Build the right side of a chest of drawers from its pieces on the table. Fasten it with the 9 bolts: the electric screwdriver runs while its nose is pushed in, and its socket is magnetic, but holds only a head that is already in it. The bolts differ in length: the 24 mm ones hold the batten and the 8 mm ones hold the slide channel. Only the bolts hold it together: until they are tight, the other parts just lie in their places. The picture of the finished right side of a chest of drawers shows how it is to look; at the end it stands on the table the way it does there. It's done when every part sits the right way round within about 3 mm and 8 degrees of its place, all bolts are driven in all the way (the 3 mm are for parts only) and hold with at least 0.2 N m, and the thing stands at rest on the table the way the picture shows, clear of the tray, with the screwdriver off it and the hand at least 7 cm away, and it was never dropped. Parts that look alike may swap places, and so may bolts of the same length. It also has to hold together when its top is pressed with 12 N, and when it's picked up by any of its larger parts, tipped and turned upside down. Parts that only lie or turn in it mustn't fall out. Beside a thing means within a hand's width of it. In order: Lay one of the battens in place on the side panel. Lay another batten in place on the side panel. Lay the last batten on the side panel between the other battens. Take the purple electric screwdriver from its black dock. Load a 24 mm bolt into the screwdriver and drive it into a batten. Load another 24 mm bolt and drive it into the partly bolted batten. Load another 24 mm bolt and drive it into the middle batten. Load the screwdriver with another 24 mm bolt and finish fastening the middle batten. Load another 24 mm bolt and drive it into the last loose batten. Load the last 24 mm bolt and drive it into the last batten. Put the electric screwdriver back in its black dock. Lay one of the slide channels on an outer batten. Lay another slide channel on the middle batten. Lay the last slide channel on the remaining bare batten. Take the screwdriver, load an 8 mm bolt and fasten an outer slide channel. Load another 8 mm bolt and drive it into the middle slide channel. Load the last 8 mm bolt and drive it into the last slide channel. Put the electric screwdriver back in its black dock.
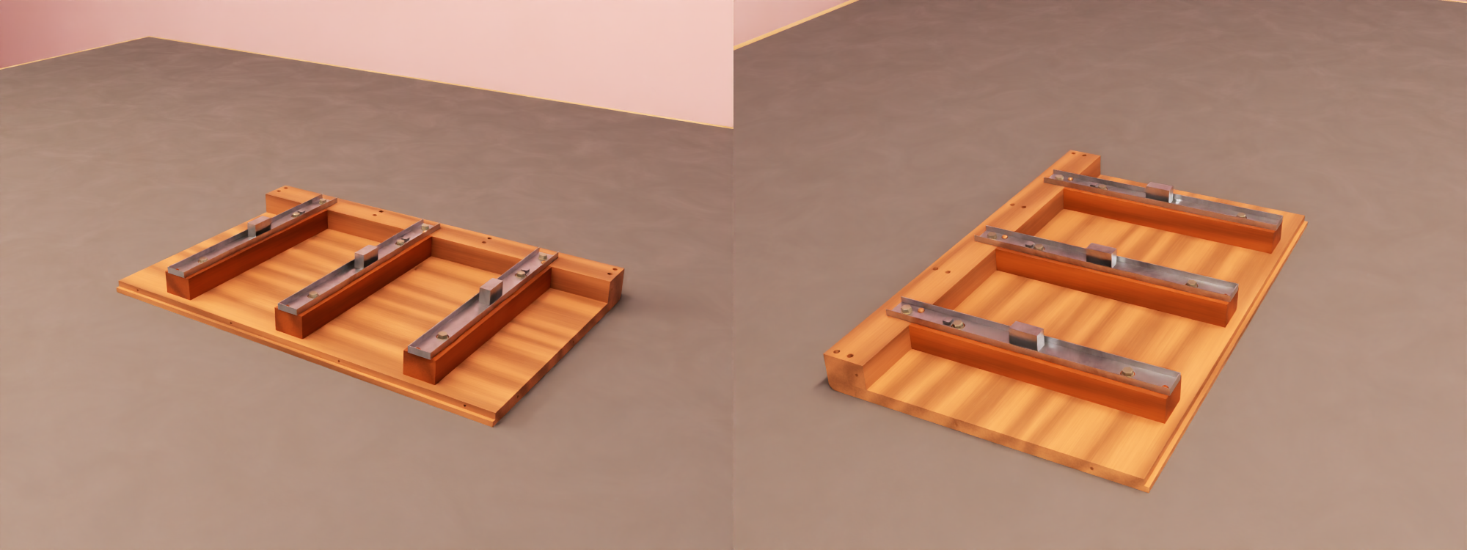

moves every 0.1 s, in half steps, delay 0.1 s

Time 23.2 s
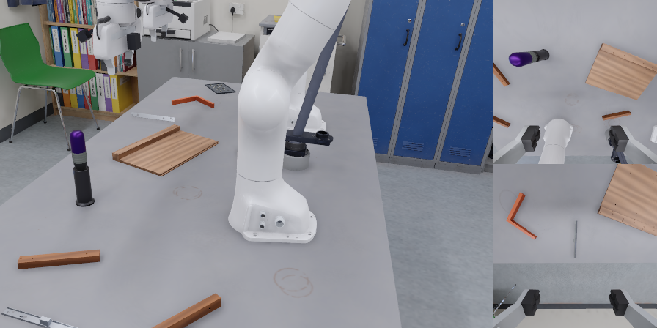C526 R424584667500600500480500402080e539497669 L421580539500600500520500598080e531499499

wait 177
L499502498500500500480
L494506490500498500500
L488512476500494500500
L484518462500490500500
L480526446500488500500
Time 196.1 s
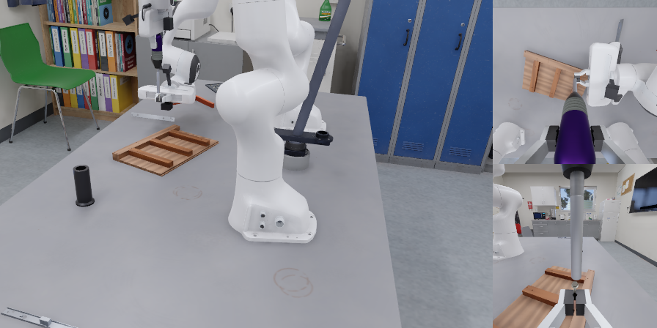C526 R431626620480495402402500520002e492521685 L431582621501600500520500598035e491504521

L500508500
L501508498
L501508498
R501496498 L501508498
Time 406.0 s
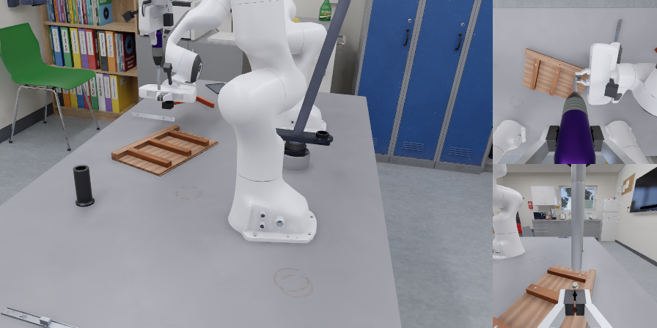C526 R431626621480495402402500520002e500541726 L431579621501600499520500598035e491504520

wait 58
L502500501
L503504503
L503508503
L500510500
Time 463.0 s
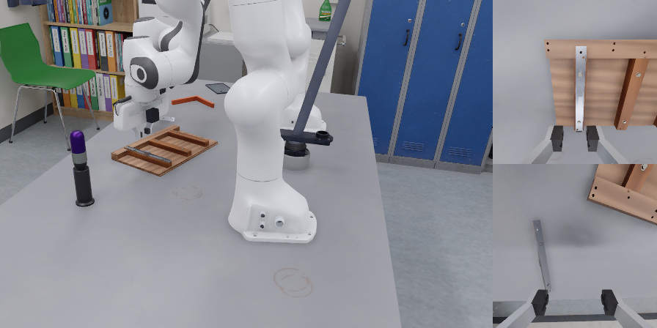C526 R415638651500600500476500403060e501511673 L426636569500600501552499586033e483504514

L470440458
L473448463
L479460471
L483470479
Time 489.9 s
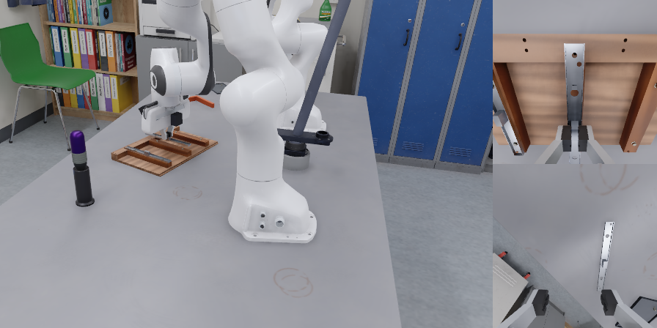C526 R551638776500600500428500430060e546502699 L441650594500600500552500586007e475513526

L500512500501500502500
L499514502
L500516500501500502500
L500514500
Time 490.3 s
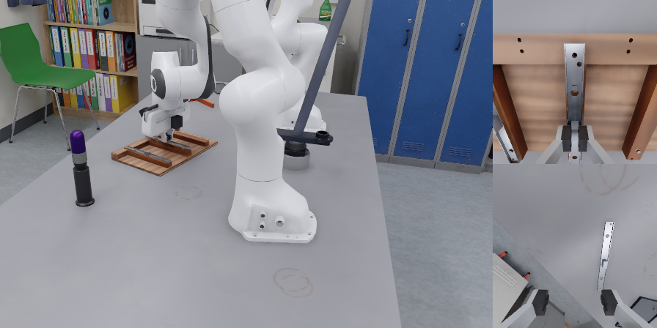C526 R551638776500600500428500430060e546502699 L441652594499600501551500586007e474514527

L500510500
L498508499
hold
L500506500
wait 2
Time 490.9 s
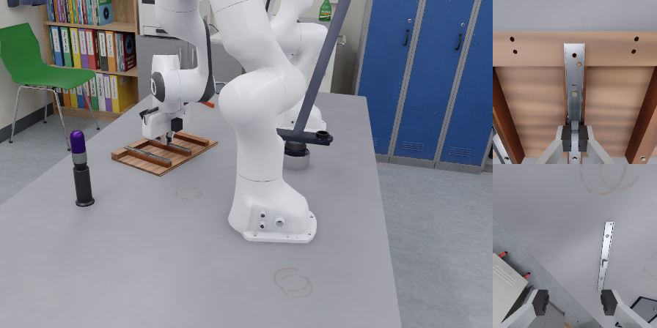C526 R551638776500600500428500430060e546502699 L441654594499600501552500586007e473515529

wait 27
L501504498500500500514
hold
hold
hold
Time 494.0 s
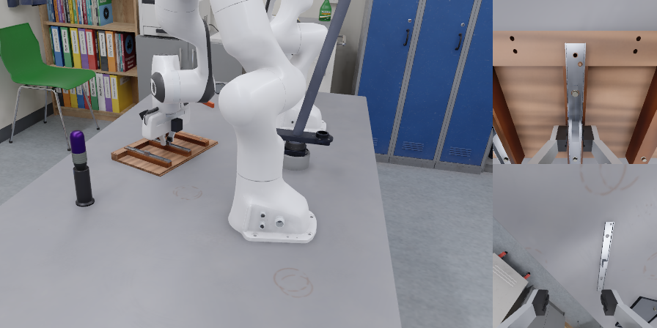C526 R551638776500600500428500430060e546502699 L441655593499600501552500586021e473515529

L499498502
L500492500
L500484500
L498472499
L496460501
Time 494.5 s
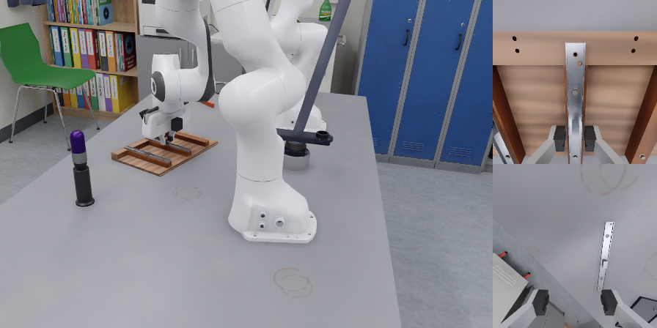C526 R551638776500600500428500430060e546502699 L441652594499600501552500586021e475514527

L495444496
L496434491500498500540
L491422481500498500540
L489414474499498498540
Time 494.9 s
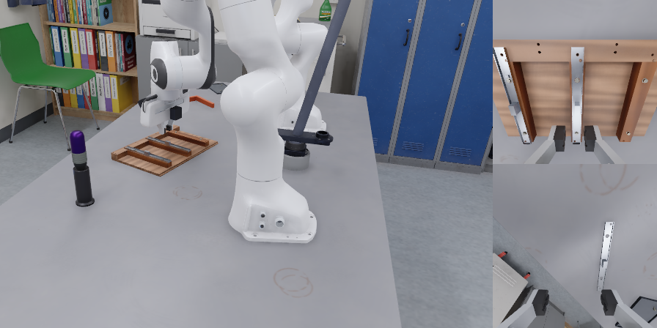C526 R551638776500600500428500430060e546502699 L440642593498600501551500586021e480509522

L485410466499496498540
L481412457498494499528
L476414445498494499500
L472416436499492498500
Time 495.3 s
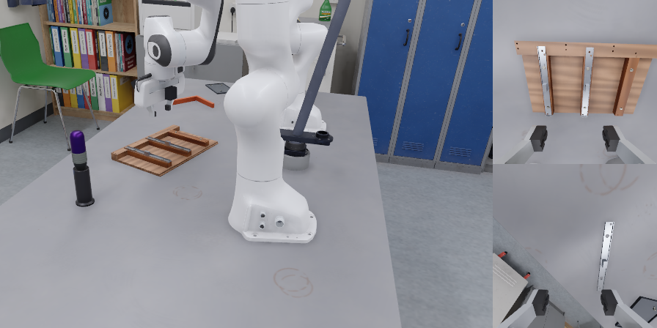C526 R551638776500600500428500430060e546502699 L437624586498600501549500587070e494501512

L468426431499492498500
L463438427498492499500
L459454418498490499500
L457464411499488498500
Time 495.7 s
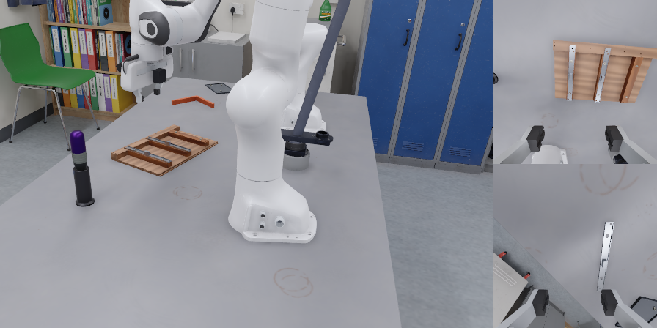C526 R551638776500600500428500430060e546502699 L430608572499600501544499590070e508497504

L457480404499488498500
L457492403498488499500
L458502399498488499500
L456502400498488499500
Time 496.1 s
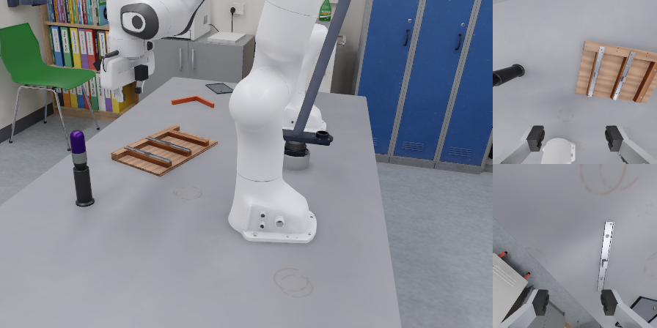C526 R551638776500600500428500430060e546502699 L421603552500600501537499593070e513497499

L454504399498488499500
L451506401500488500500
L449502402500488500500
L452498405498488499500
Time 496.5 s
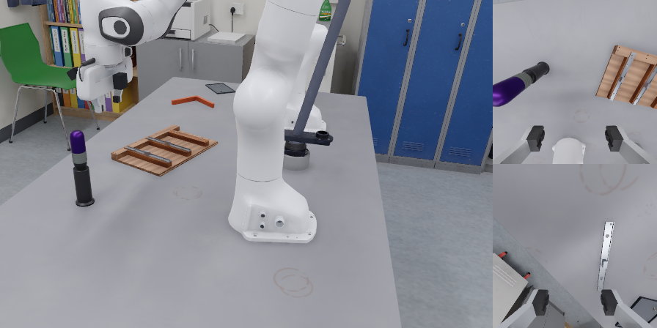C526 R551638776500600500428500430060e546502699 L412604531500600501529499596070e511497497

L458498413498490501500
L467504426498492499500
L476508445498494499500
L484510462499496502500
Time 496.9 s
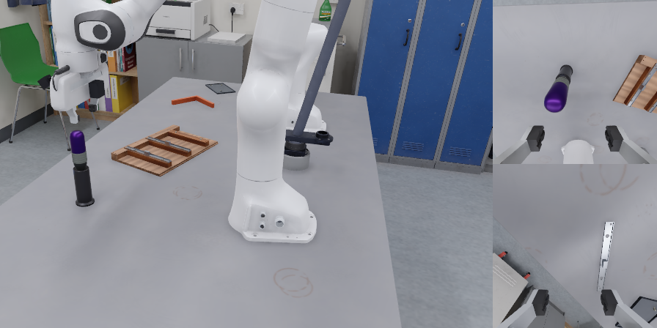C526 R551638776500600500428500430060e546502699 L402604511501600501522499598070e505497496

L490512478499498502500
L494512492
L498510499
hold
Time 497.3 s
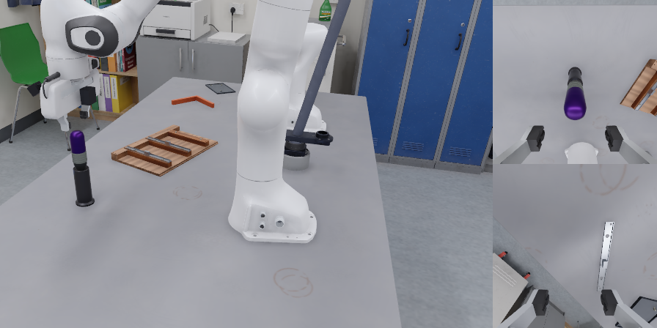C526 R551638776500600500428500430060e546502699 L400606507500600500520500598070e503497495

hold
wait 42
R498502499500500500469
R493506496
R482514491
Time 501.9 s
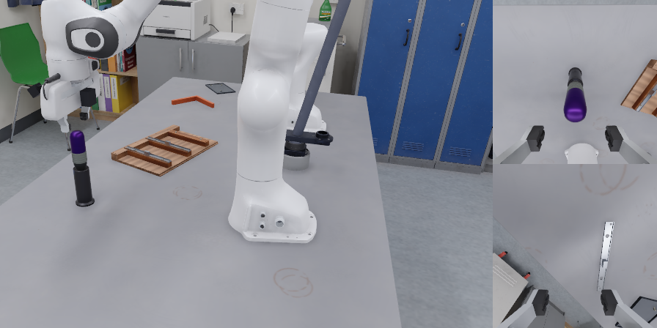C526 R551638776500600500428500430060e546502699 L400607507500600500520500598070e502497495

R468524482498500499500
R457534477498498501500
R451544476498498501500
R455552475
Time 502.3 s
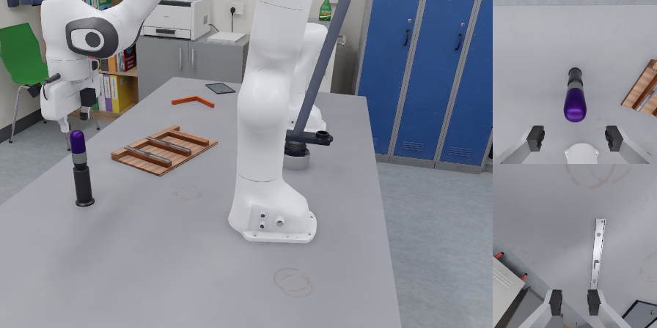C526 R545642773500600499428499430029e544503702 L400607508500600500520500598070e502497495

R464552481
R477548487
R488542492
R495536496
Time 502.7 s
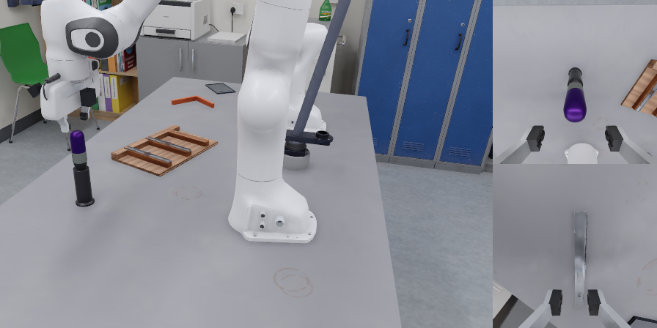C526 R537653769500600498429499430029e539507710 L400607508500600500520500598070e502497495

R498528499
R498520499
R500512500
R500506500
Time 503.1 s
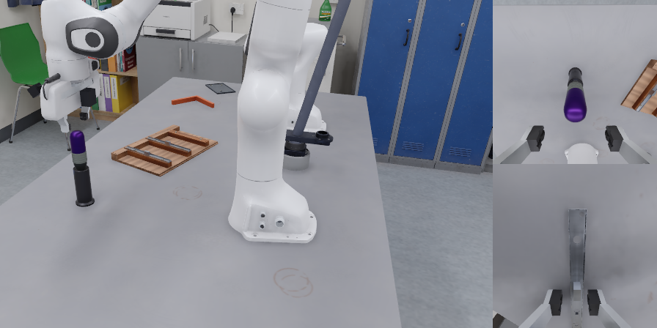C526 R536659768500600498429499430029e538511716 L400607507500600500520500598070e502497495

R500502500
hold
hold
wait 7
R500500500500500500471
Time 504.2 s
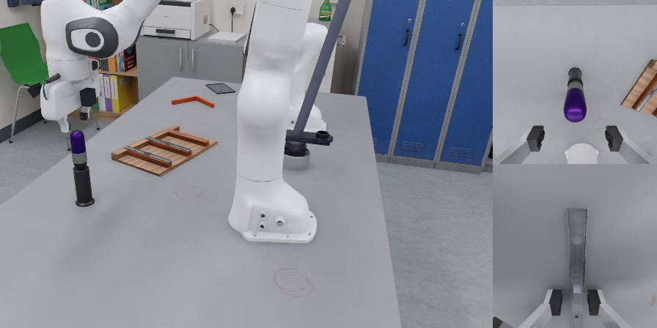C526 R536660768500600499429499430029e538512717 L400607508500600500520500598070e502497495

hold
hold
hold
hold
hold
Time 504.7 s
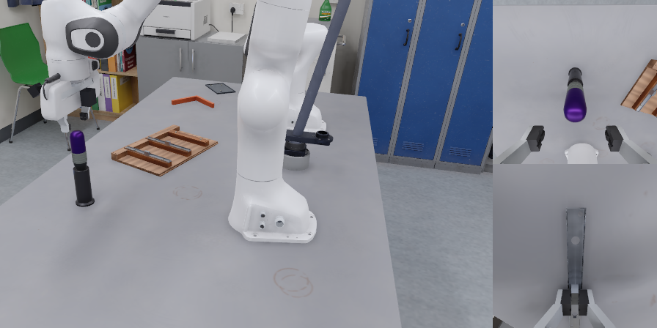C526 R536660768500600499429499430007e538512717 L400607508500600500520500598070e502497495

R500498500
R500492500
R500482500
R498470499
R492460498
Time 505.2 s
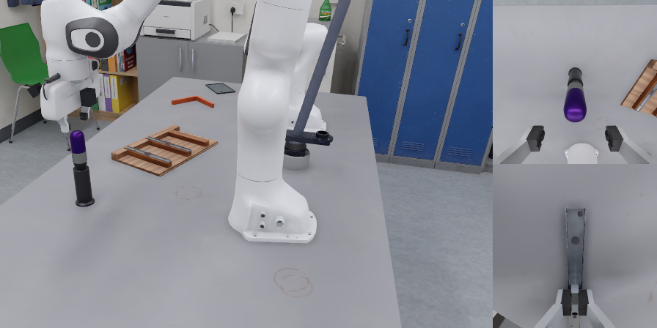C526 R536658768500600499429499430007e538511715 L400607508500600500520500598070e502497495

R482454497498498499500
R468454495
R451464488500496500500
R434476483500496500500
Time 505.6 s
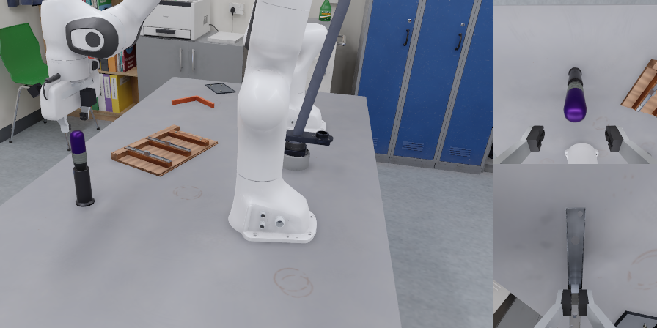C526 R532649768500600498429499429007e538505706 L400607508500600500520500598070e502497495

R419486479500496500500
R410490474500494500500
R404492466
R403490462499496502500
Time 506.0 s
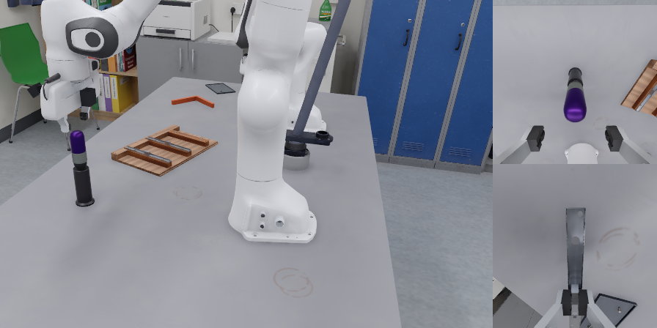C526 R516646763500600499431499427007e535503700 L400607508500600500520500598070e502497495

R409492455499496502500
R412494450500494500500
R414496444
R415498440499496502500
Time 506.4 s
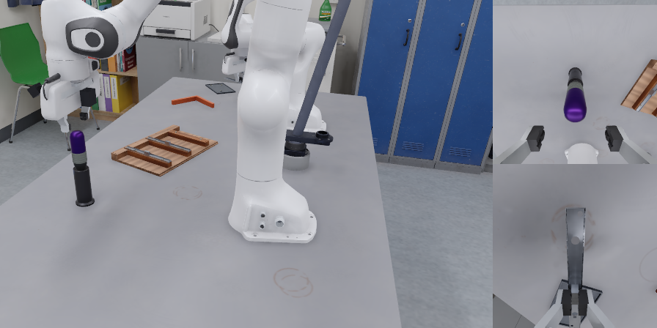C526 R494644753500600499434499425007e530503695 L400607507500600500520500598070e502497495

R421500436499496502500
R425500433
R430496432500496500500
R432494431
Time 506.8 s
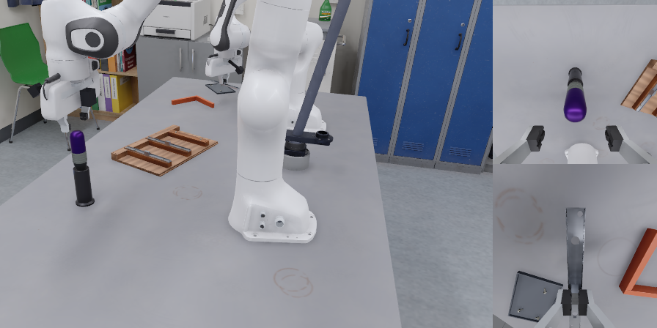C526 R479644741500600499435499424007e526503692 L400607508500600500520500598070e502497495

R434492425
R438494420499496502500
R441496417
R446498414
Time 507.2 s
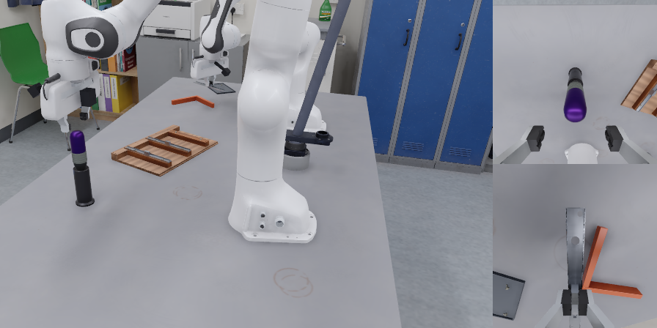C526 R465643725500600499436499423007e523502687 L400607508500600500520500598070e502497495

R448498412498496499500
R454500412
R459502411500496500500
R464502409
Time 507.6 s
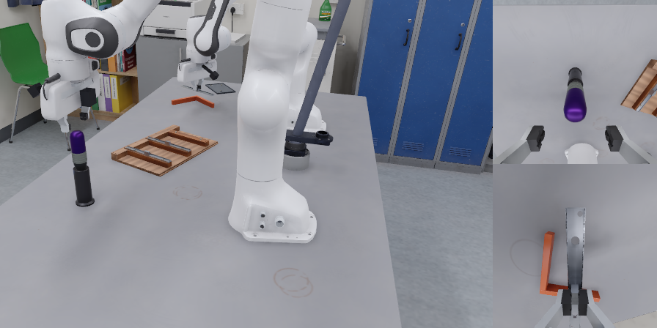C526 R453642704500600499438499422007e519503681 L400607508500600500520500598070e502497495

R467500403
R472496402498496501500
R477494404
R481494405500496500500
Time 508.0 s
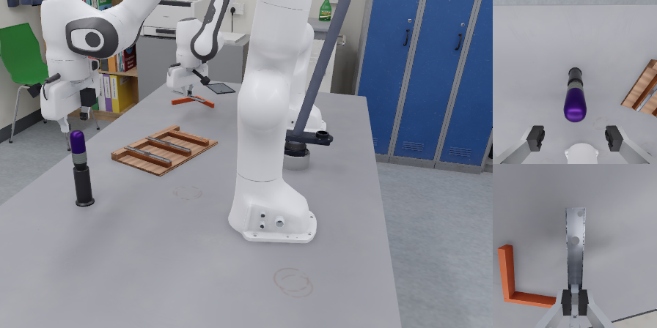C526 R447642687500600499439499421007e518503678 L400607508500600500520500598070e502497495

R486498402
R491502400500496500500
R497498399
R501494401500496500500
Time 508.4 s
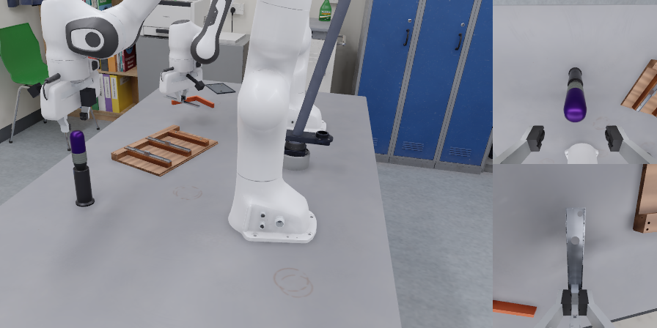C526 R444642666500600500441500419007e516503672 L400607508500600500520500598070e502497495

R505492402500496500500
R511494401498494499500
R517494403498494499500
R523496405500494500500
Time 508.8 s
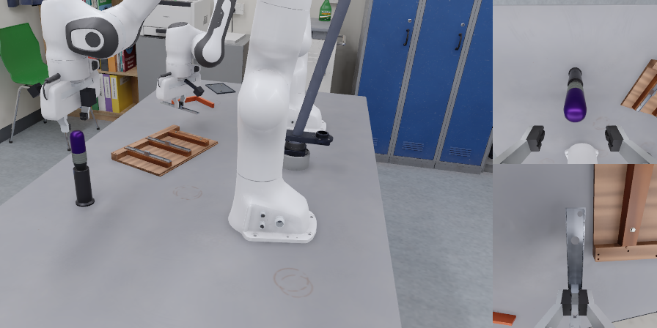C526 R445640642500600500443500418007e516503665 L400607508500600500520500598070e502497495

R526496408500494500500
R528498416e498502485
R527506427498496499500
R523518440498496499500
